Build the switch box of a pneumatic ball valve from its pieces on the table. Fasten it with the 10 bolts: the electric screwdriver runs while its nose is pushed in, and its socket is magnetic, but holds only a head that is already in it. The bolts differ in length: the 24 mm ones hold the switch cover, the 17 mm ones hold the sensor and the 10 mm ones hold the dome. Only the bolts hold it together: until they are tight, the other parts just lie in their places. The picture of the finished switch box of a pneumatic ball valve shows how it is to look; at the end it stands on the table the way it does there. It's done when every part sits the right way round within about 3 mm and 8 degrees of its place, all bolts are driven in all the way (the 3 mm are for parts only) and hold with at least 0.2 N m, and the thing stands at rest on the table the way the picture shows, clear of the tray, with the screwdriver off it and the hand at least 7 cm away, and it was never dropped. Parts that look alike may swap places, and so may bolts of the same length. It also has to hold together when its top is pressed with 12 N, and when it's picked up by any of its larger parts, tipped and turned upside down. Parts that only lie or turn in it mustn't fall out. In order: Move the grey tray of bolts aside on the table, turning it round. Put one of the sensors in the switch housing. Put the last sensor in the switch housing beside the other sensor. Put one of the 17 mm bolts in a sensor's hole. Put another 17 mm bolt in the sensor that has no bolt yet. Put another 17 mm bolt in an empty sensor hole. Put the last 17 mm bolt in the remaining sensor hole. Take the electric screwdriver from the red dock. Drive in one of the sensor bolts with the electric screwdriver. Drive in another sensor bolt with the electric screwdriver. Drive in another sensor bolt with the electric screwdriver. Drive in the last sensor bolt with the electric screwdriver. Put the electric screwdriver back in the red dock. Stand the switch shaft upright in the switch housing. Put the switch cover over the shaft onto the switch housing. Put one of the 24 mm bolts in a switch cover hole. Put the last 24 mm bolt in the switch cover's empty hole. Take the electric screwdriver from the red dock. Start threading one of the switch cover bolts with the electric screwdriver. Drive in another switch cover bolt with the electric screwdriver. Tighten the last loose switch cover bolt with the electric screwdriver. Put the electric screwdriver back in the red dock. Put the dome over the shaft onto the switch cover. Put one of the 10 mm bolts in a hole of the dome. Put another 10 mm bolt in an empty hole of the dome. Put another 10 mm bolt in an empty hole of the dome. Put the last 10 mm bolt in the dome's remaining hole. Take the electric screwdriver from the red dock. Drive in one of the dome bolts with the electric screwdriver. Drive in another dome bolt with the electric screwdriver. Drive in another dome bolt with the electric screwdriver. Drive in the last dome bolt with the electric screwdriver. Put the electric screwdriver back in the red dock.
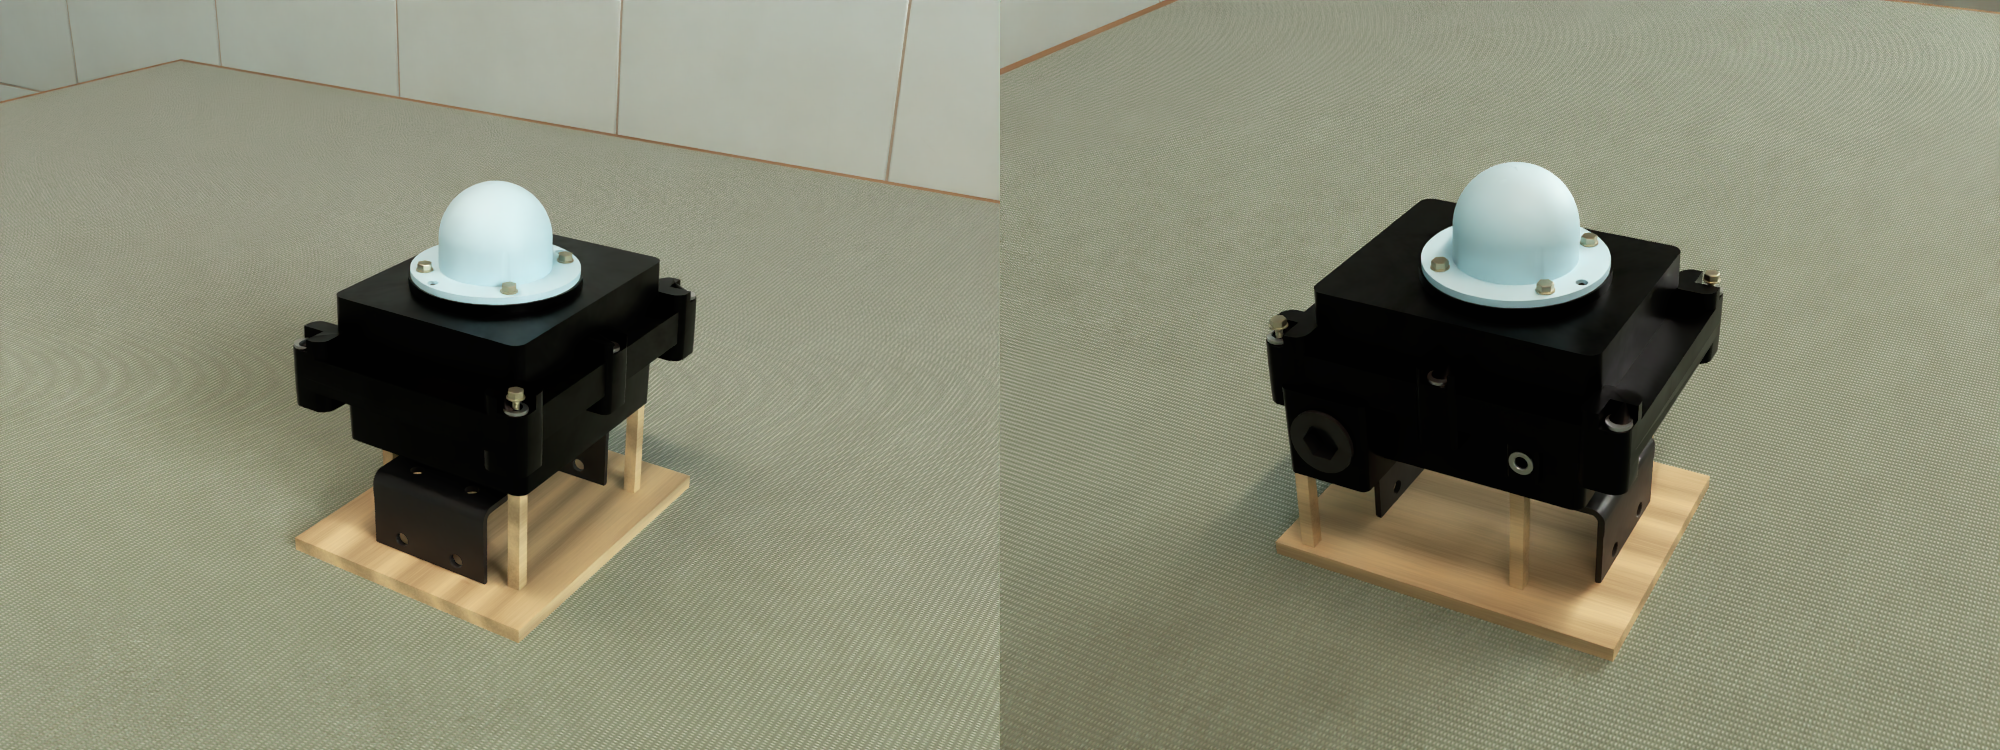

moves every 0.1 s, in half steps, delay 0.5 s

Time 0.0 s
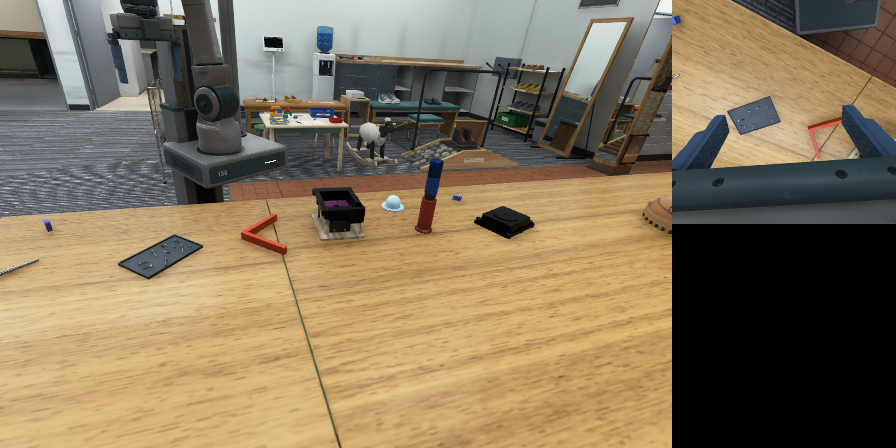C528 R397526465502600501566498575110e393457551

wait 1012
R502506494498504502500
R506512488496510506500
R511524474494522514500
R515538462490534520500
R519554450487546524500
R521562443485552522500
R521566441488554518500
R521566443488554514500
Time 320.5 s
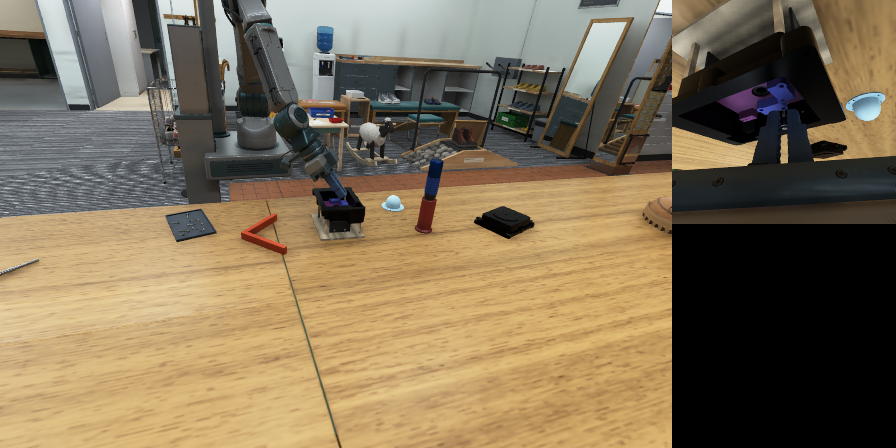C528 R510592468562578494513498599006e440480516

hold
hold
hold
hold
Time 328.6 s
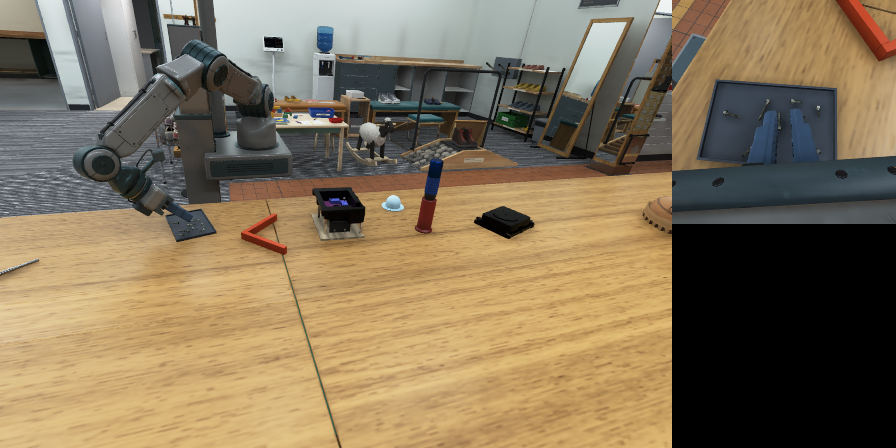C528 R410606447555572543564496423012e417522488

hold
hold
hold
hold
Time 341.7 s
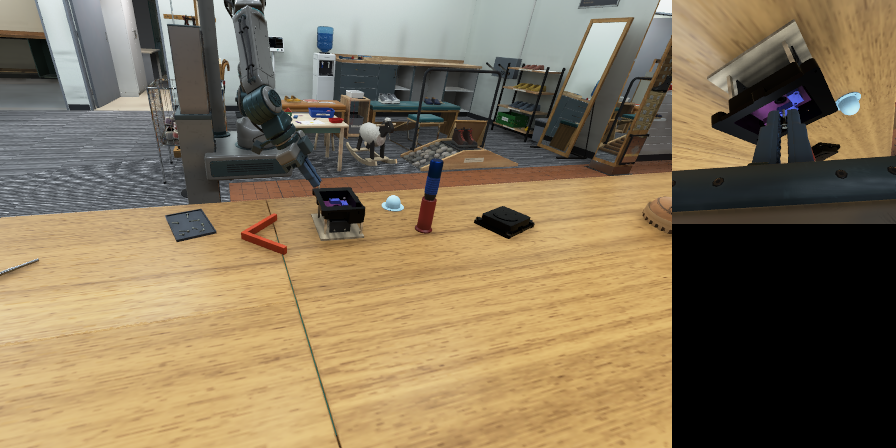C528 R497584465559580510501487599006e440478519

hold
R500500500500500498500
hold
hold
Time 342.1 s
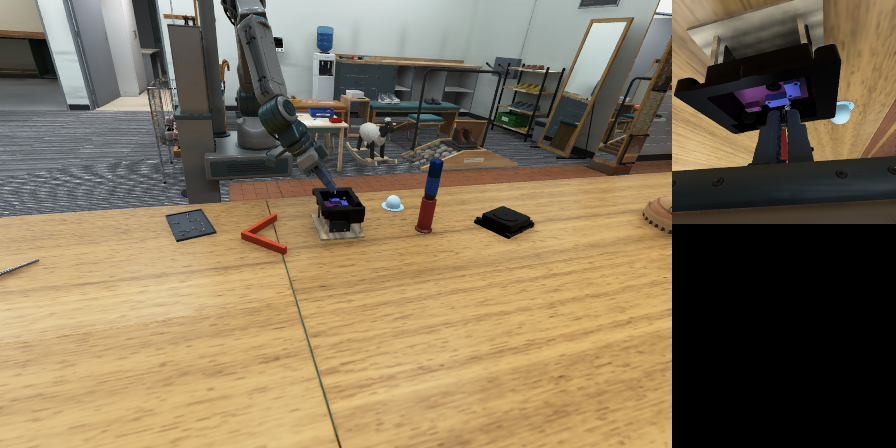C528 R504587466561579509487499599006e440480517

hold
hold
hold
hold
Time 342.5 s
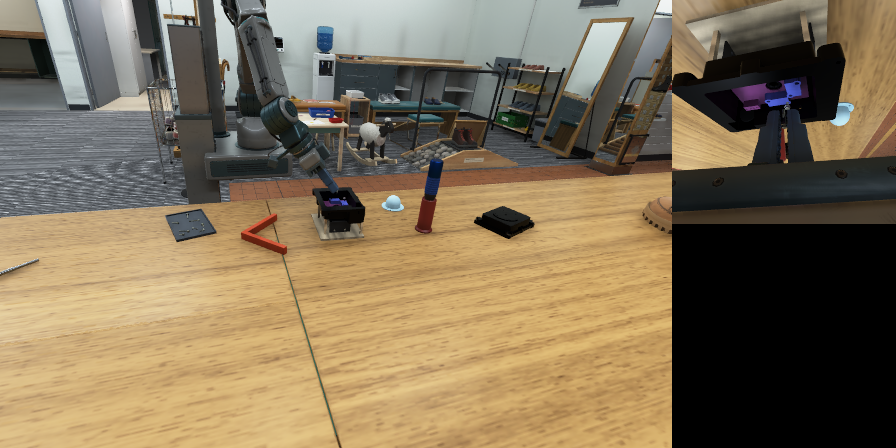C528 R504587466562578509487499599006e439480516

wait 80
R500500502
R500502504
R504504506
R506504506502500502500
R506506508
R506506508
R506508506
R504510504
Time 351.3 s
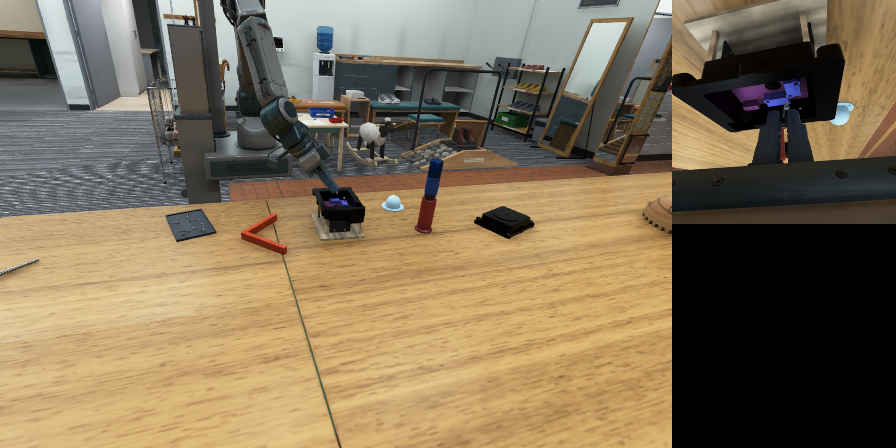C528 R504587466562578509487499599006e439480516

R502512504
R502510502
R502510500
R500510500
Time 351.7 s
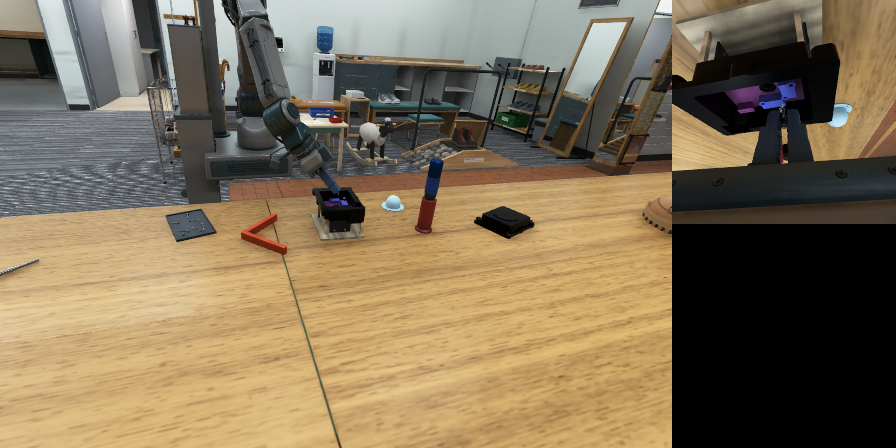C528 R505589468561579509487498599006e440480516

R500508500
R500506502
R500506500
R498506500
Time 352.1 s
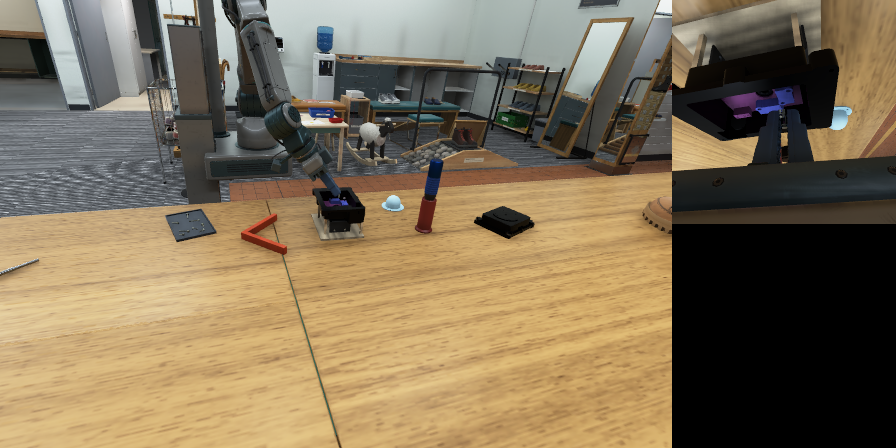C528 R506591468561579509487498599006e440481515

R498504500
R500504500
hold
hold
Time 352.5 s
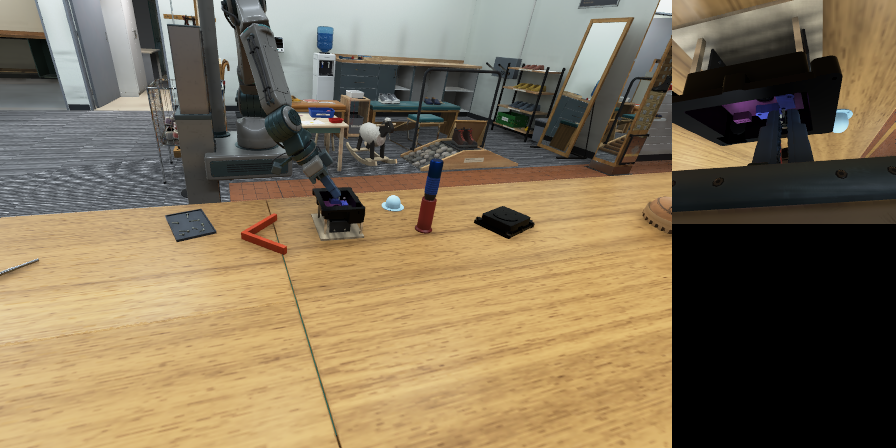C528 R506593468561579510487498599006e440482514

hold
hold
hold
hold
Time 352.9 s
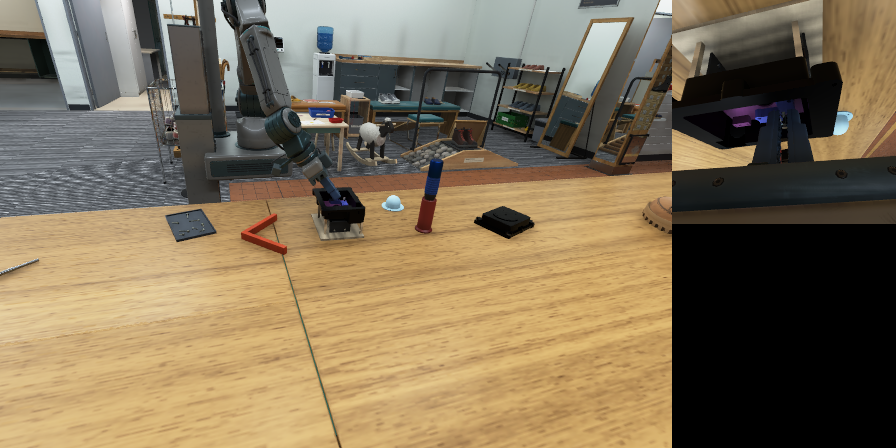C528 R506593468561579509487498599006e440482513

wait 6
R500500500500500500505
hold
hold
hold
hold
hold
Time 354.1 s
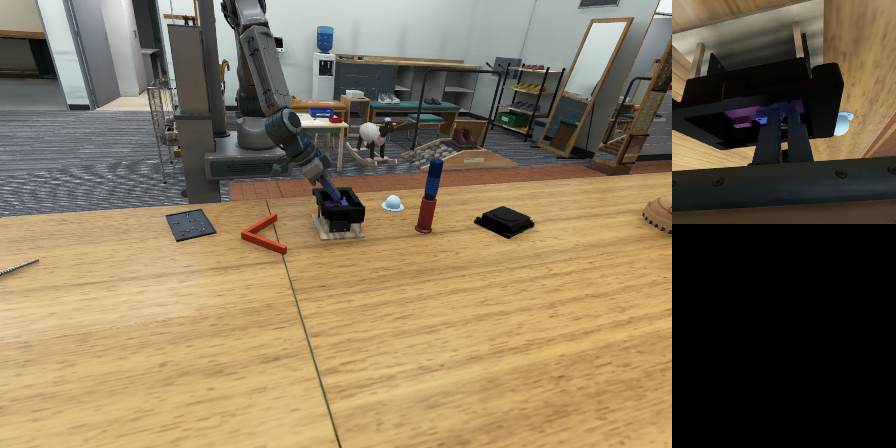C528 R506593468561579509487498599011e440482513

hold
hold
hold
hold
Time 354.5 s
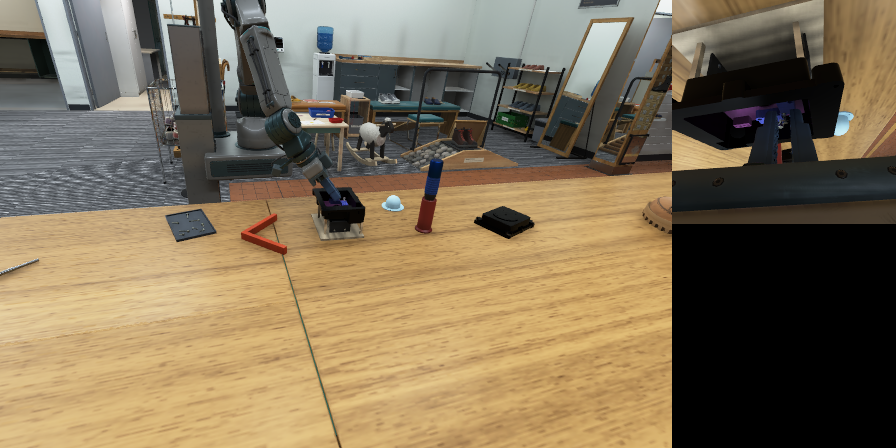C528 R506593468561579509487498599011e440482513

hold
hold
hold
hold
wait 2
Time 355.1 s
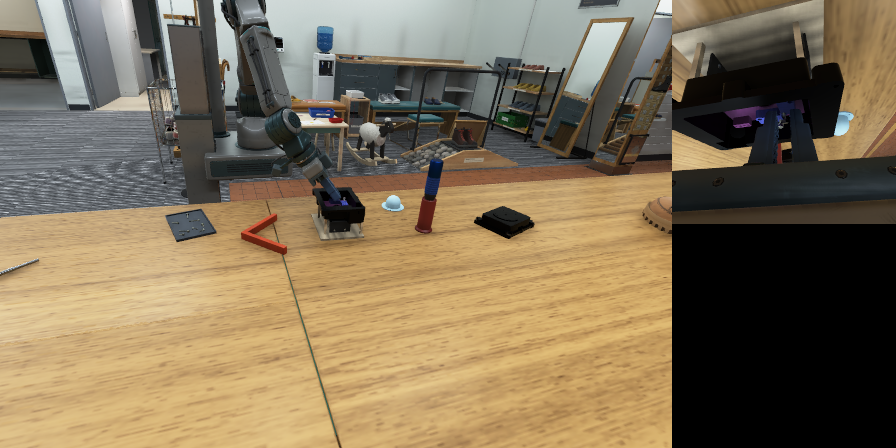C528 R506593468561579509487498599011e440482513

hold
hold
hold
hold
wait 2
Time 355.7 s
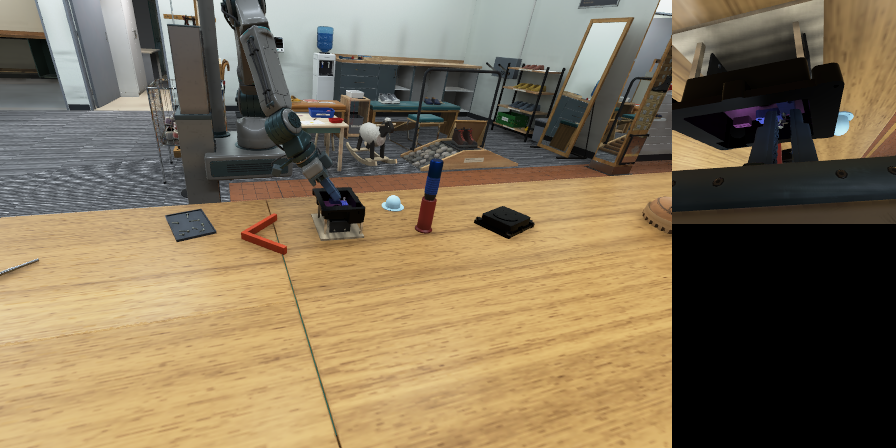C528 R506593468561579509487498599011e440482513

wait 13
R500498500
R500496500
R498490500
R494482500
R486476500500500504500
R476474497502502508500
R460474493502502516500
R440482489501504526500
R420490486501506536500
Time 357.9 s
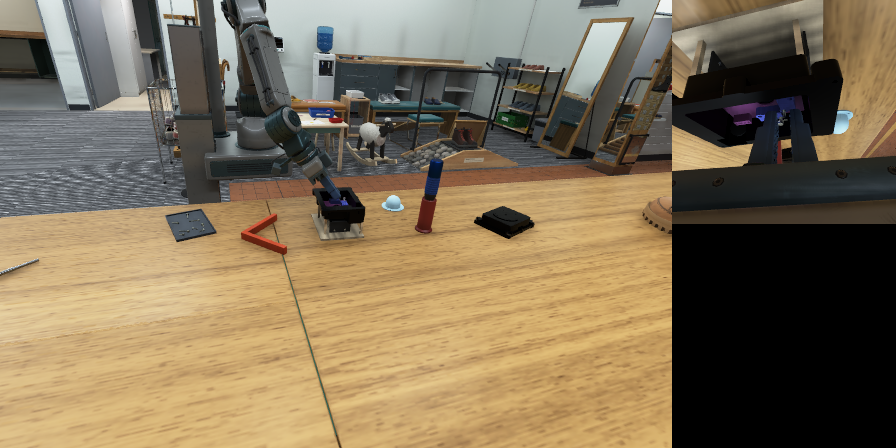C528 R505591468561579509487499599011e440481515

R408500484503506542500
R398508482503506544500
R396514481501506546500
R396514485501508546500
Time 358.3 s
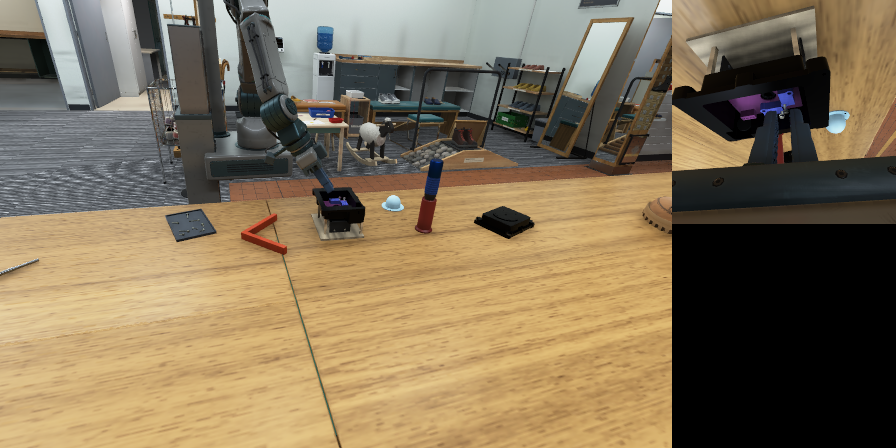C528 R497587467552585509489496599011e442477520

R398512486501508546500
R396512485503506546500
R396516483503506546500
R396520483503506546500
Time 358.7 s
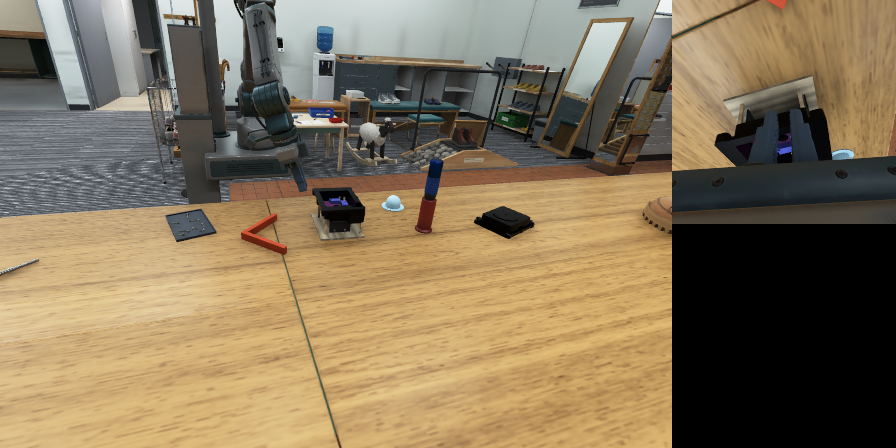C528 R478587463526596509495493600011e447475524

R396520483503508546500
R396520485503508546500
R398522486501506546500
R400524486501506546504
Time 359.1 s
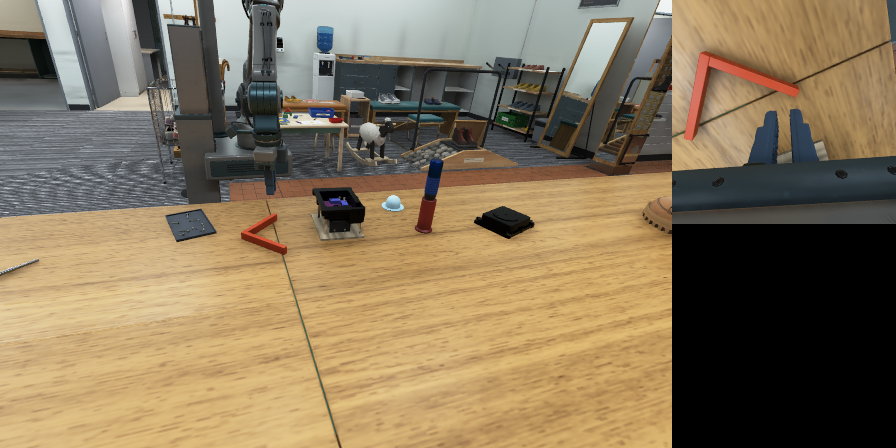C528 R457590460496599509502491600011e453477523

R402526484503506544500
R404528482503506542500
R406530484501506540497
R414532486501504538500
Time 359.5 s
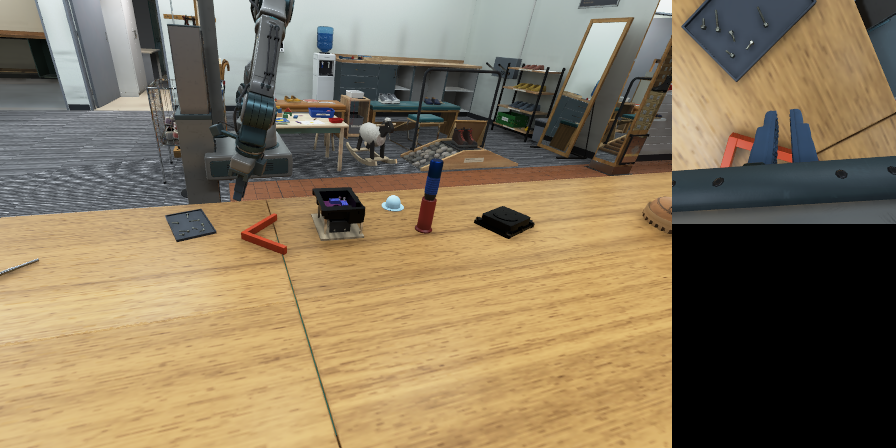C528 R437593457466593512510491599011e460484518

R426536488501504534500
R442536491501504528500
R462528495500502518500
R480516500500500510500
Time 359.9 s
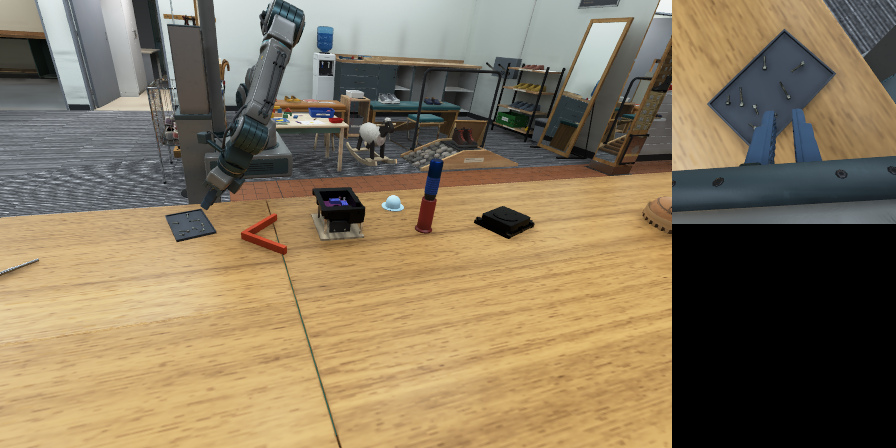C528 R418599454441579515517494598012e467496510

R490506500
R498502500
hold
hold
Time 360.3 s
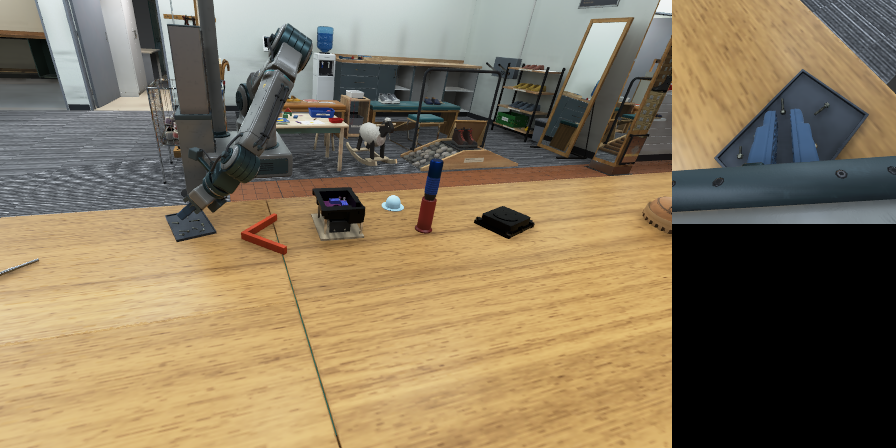C528 R406606452427566518521497598012e472509503

hold
hold
hold
hold
hold
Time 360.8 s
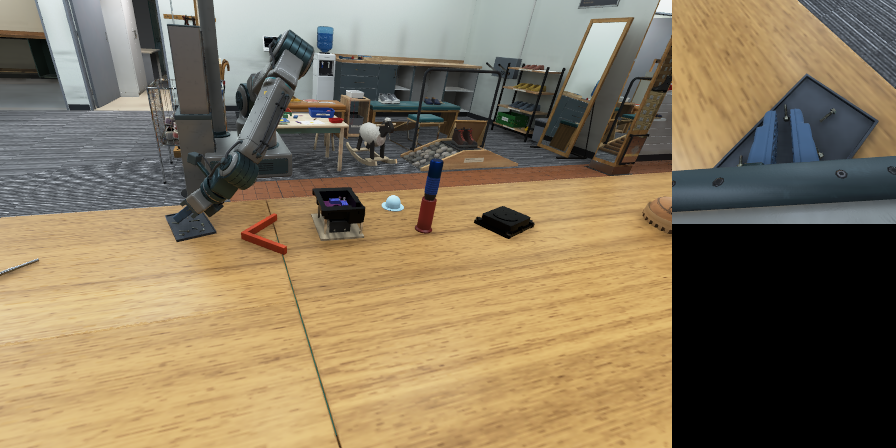C528 R405606452426565518521497598012e472511503

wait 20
R498502500
R496504502
R494506502
R492506504
R492506504
R492506504
R492508502500498500500
R492508502
R494506502
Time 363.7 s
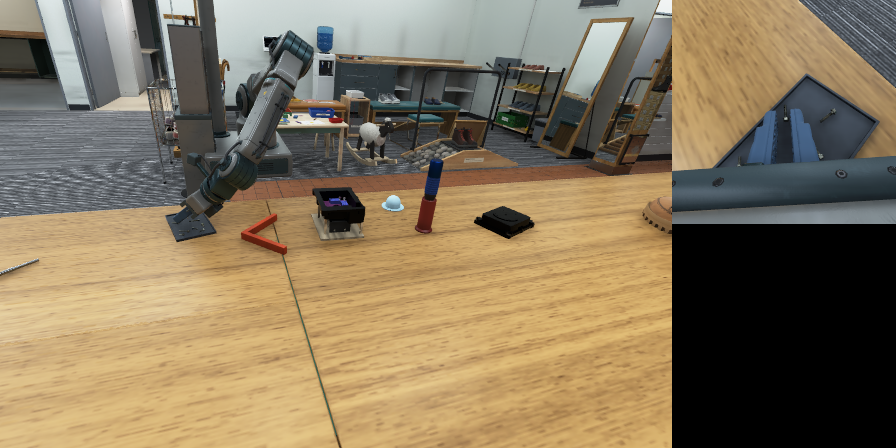C528 R404607452426565517521497598012e472511502

R498506502
hold
R500504500
R500500500
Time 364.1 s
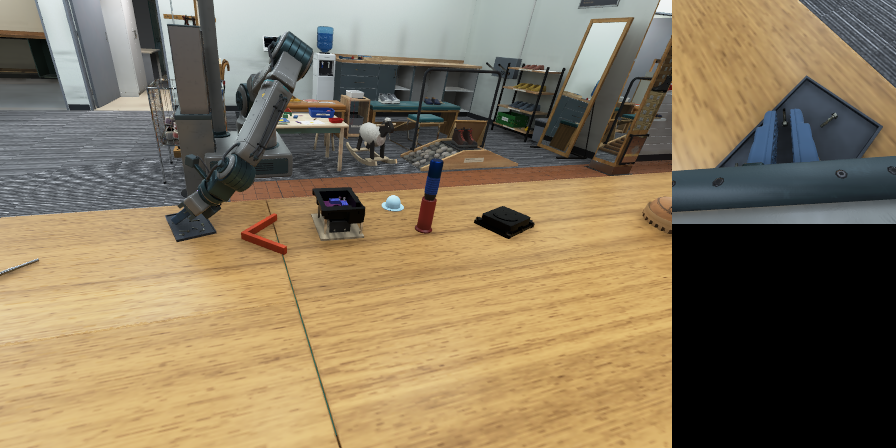C528 R403608452426565517520497598012e471512502

hold
hold
hold
hold
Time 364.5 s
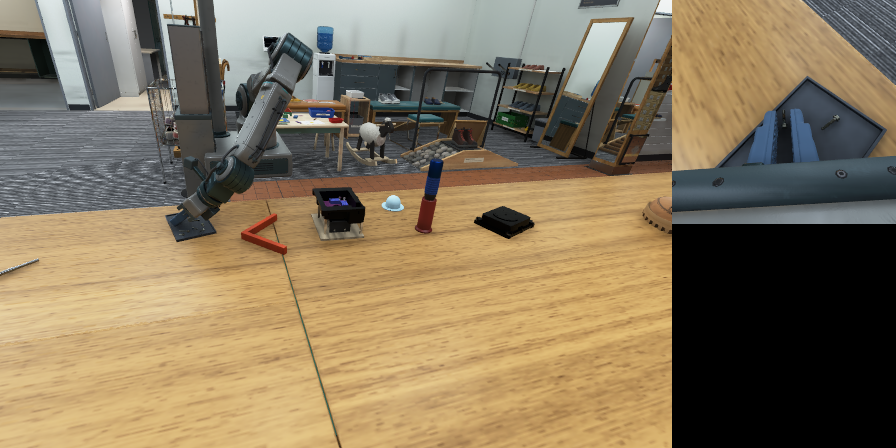C528 R402609453426565517520497598012e471512501

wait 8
R500500500500500500495
hold
hold
R500500500500500500497
hold
hold
hold
hold
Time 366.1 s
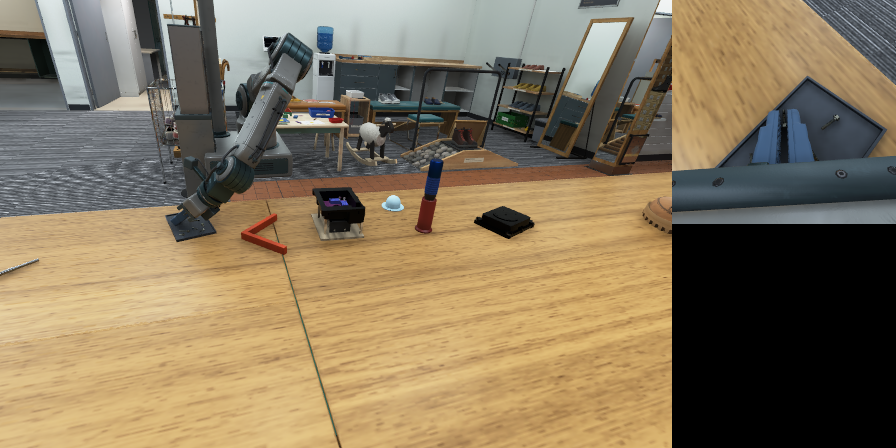C528 R402609453426565517520497598007e471512502

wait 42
R502496500
R506490500
R514482498500500498500
R524472499500498494500
R538458501500496488500
R552444503502494482500
R566440506503492476500
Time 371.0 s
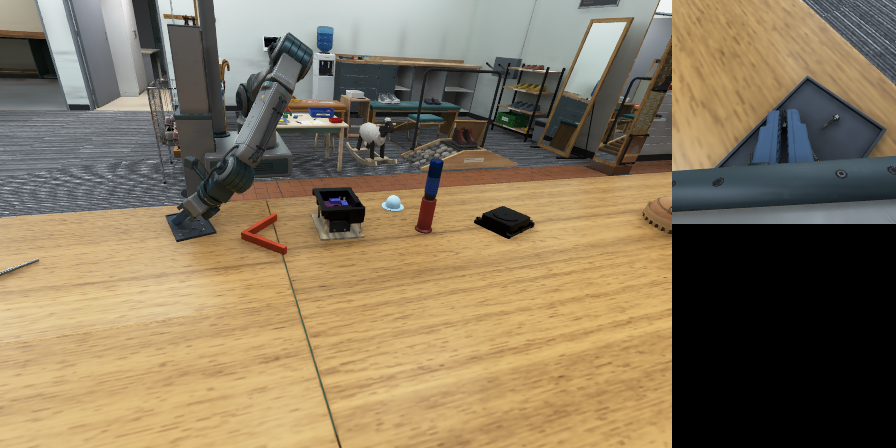C528 R403609453426565517520497598006e472512502

R576444506503490470500
R584450508503490466500
R588456508505490464500
R590460504505490462500
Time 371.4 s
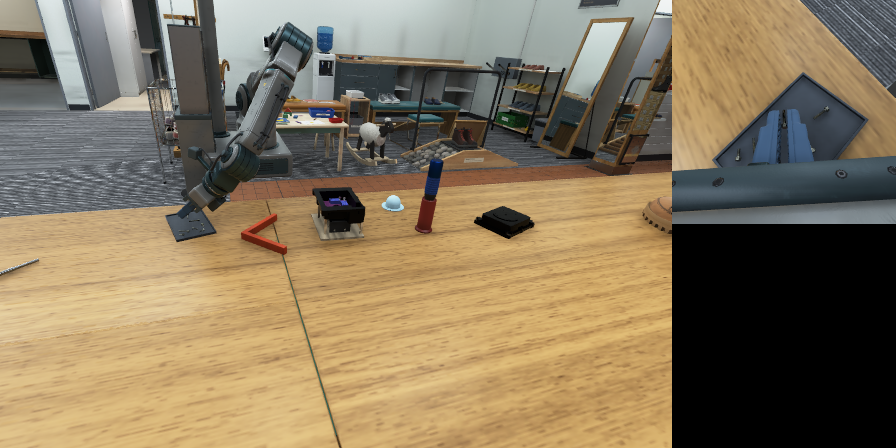C528 R411599453432572515516494599006e470503507

R592464502503490462500
R592470504503488462500
R594476506503488462500
R594480506503488460500
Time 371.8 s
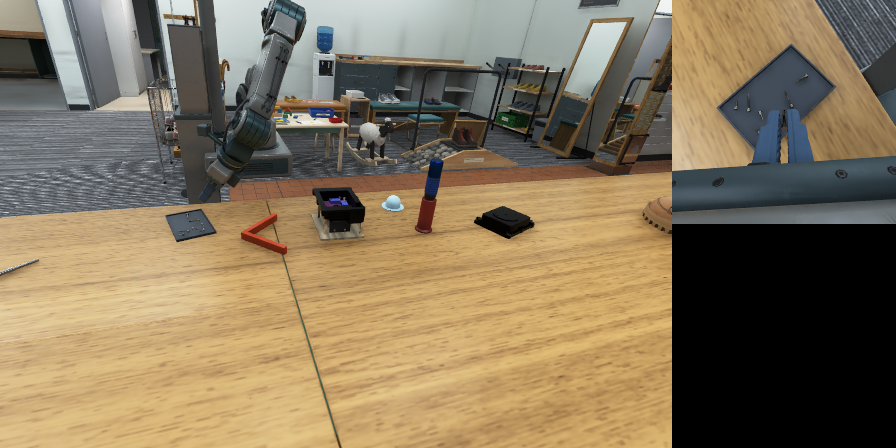C528 R428589454450586513507489599006e464488516

R596482506503488460500
R600486506505488458500
R604490507505488458500
R604496507503488458500
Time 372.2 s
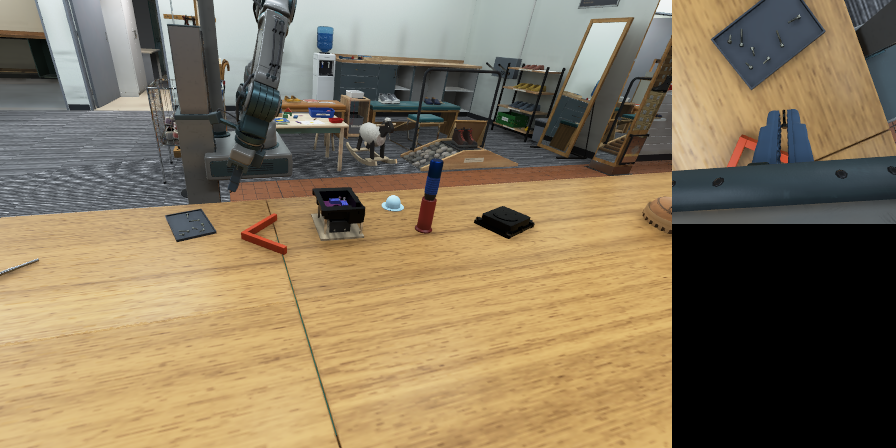C528 R445584455470595511497487599006e458480522

R604500509503488458500
R602504508503488456500
R602508506505486456500
R604512507505486458500
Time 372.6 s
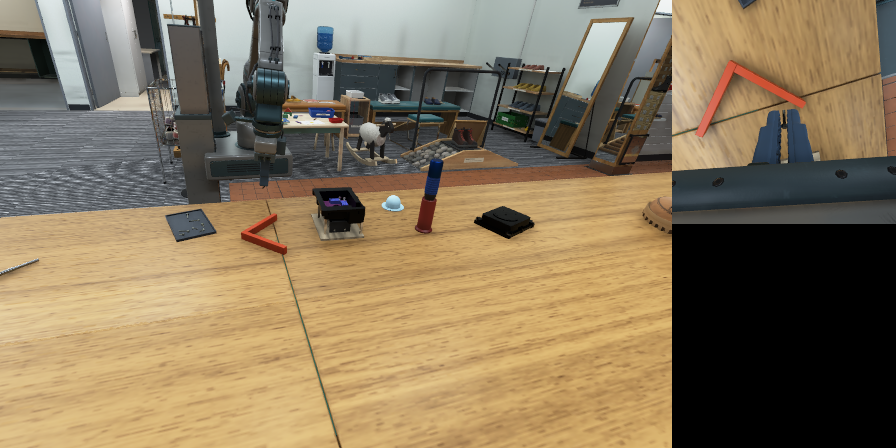C528 R464581456497599512484487598006e453477523

R602518506503488460500
R590524506503490464500
R574524504503492468500
R550520501503494478500
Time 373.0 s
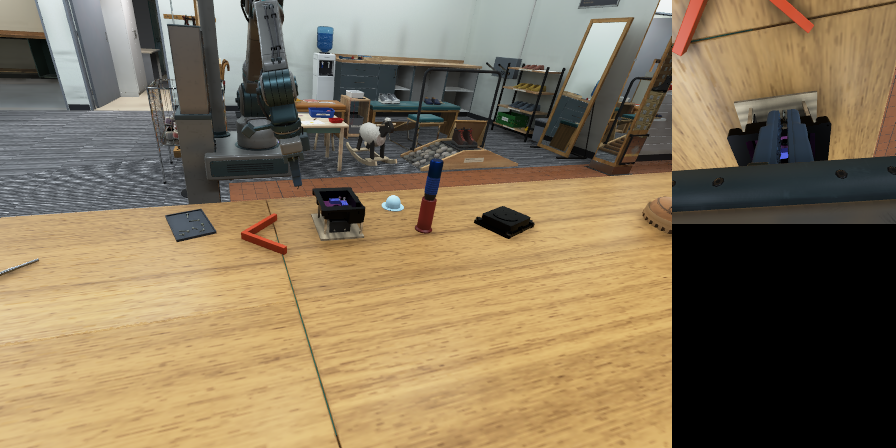C528 R485581458524596516472491596006e450479520

R530514501500498486500
R514506500500500492500
R504504502
hold
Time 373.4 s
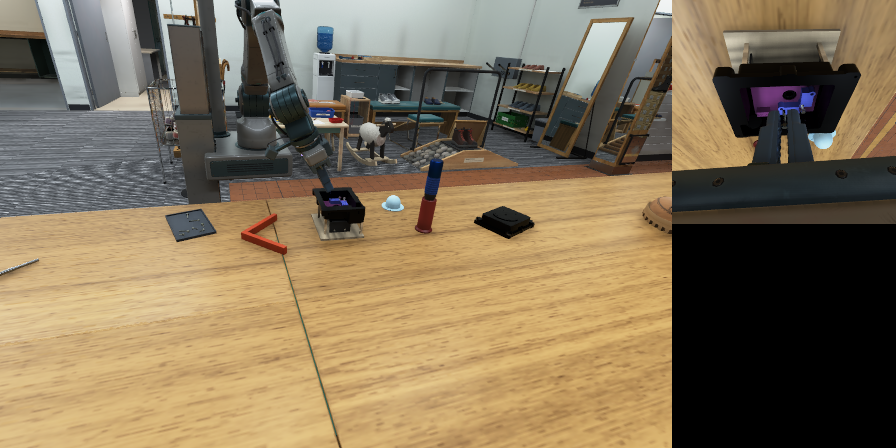C528 R503585459546587521463497593006e449484513

hold
hold
hold
hold
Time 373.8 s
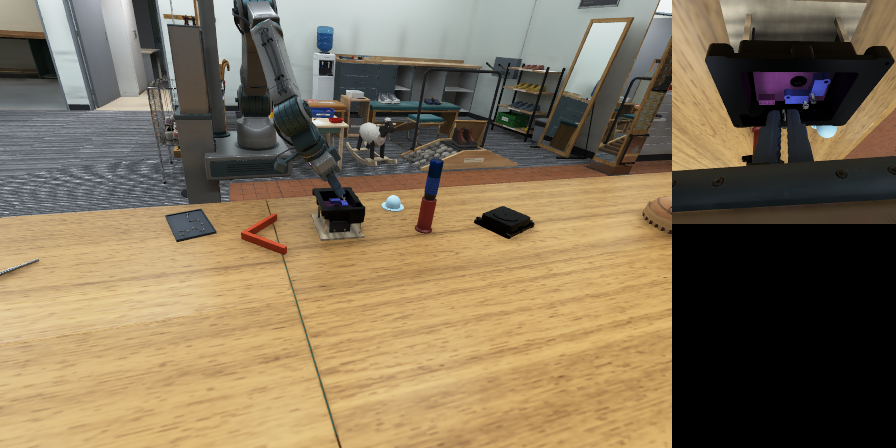C528 R507587459551583522462499592006e448486511

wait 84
R502502502
R504506504
R506506506500498502500
R504506508
R504506508
R504508506
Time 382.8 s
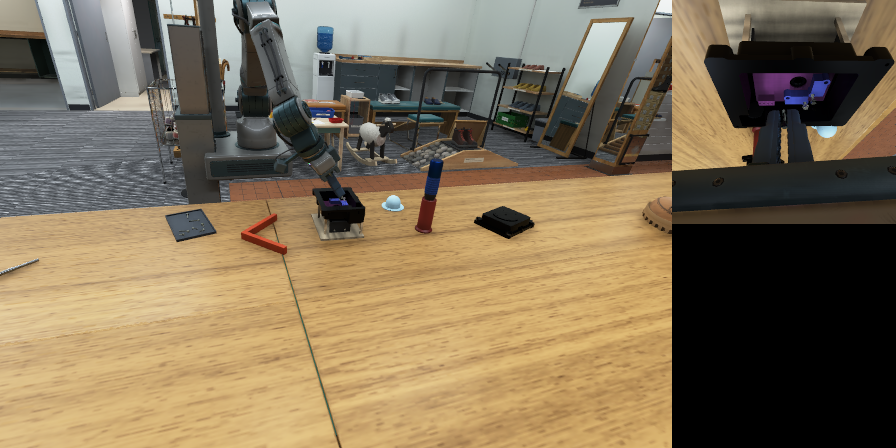C528 R507587459551583522462499592006e448486511

R504510502
R502512502
R500512502
R498510500
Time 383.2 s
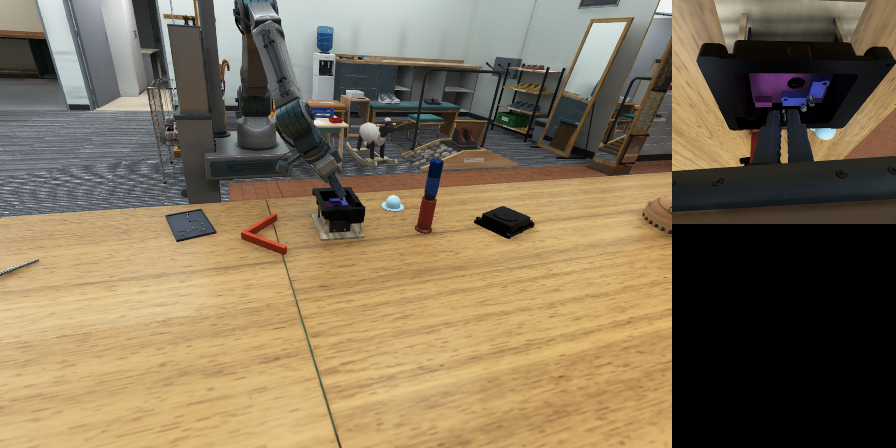C528 R508589461550584522461499592006e448486511

R498508500
R500506500
R500506502
R500506500
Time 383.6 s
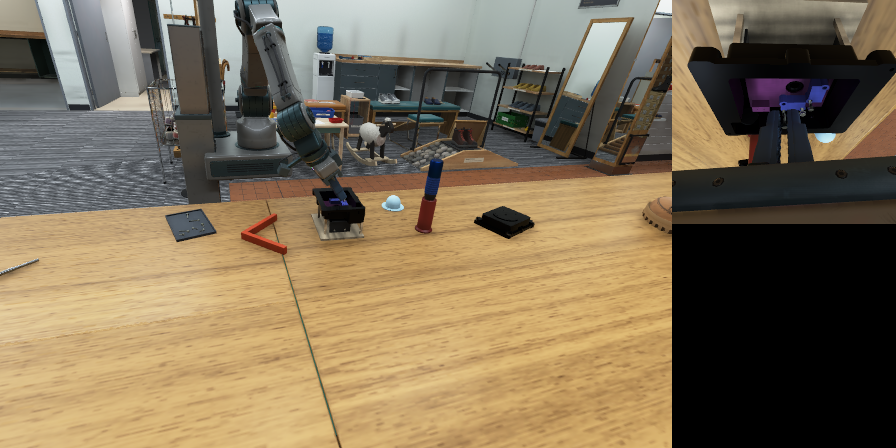C528 R508591461550584522461499592006e449487510

R498506500
hold
R500504500
R500502500
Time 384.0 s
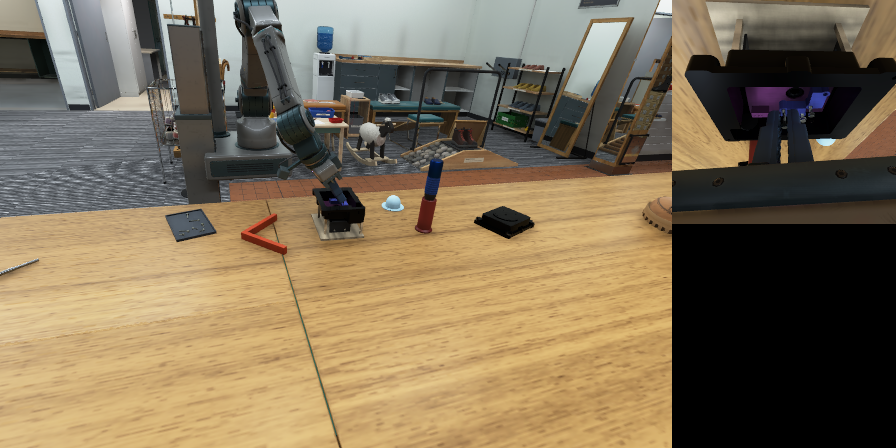C528 R508593461550584522461499592006e449488510

hold
hold
hold
hold
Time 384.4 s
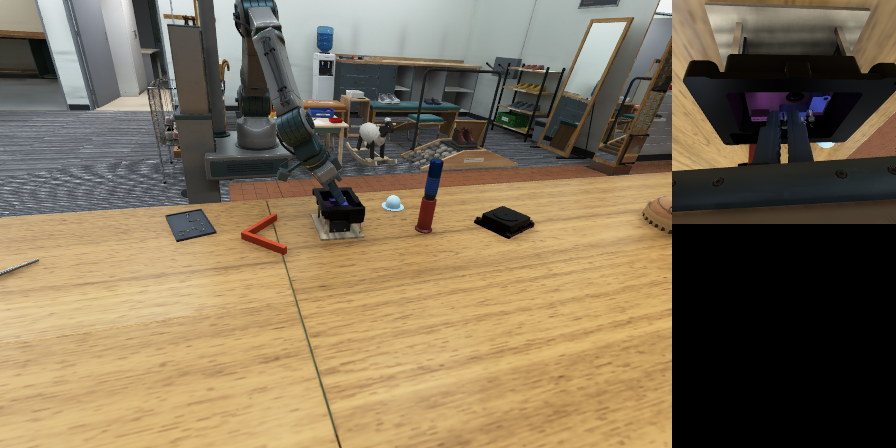C528 R508593461550584522461499592006e449489509

hold
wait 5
R500500500500500500505
hold
hold
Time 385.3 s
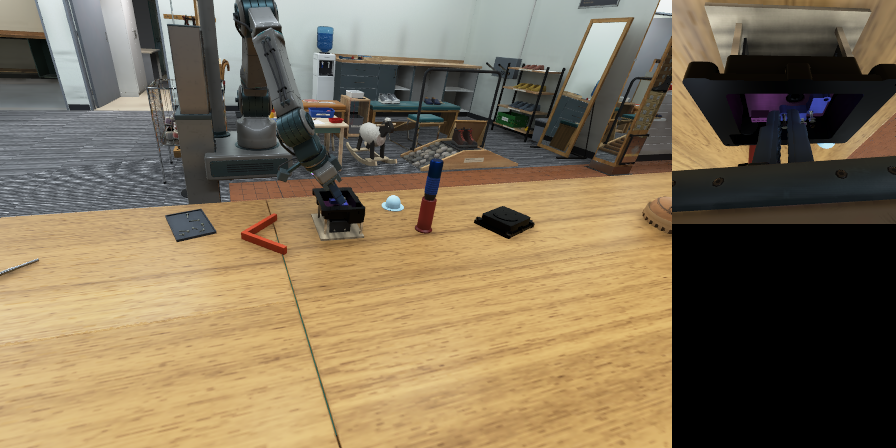C528 R508593461550584522461499592006e449489509

hold
hold
hold
hold
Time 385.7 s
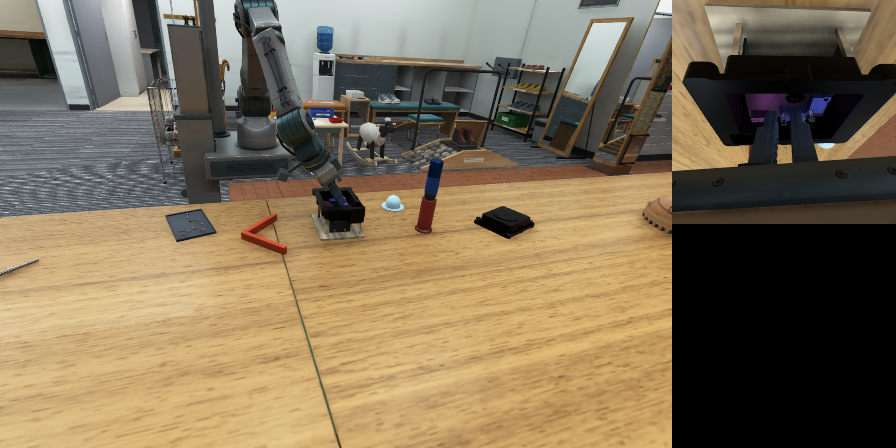C528 R508593461550584522461499592011e449489509

hold
hold
hold
hold
